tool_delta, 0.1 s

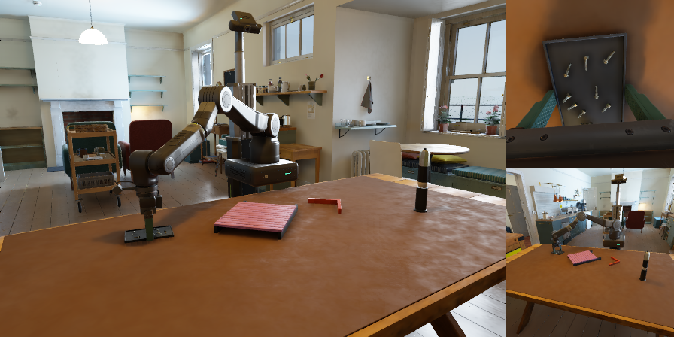R -339 401 1060, -1 100 0, -33 0 95, 96. Base. Camera 415, 0 19 98, 100 1 0

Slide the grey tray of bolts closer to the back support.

R497503493500500496490 B500500500
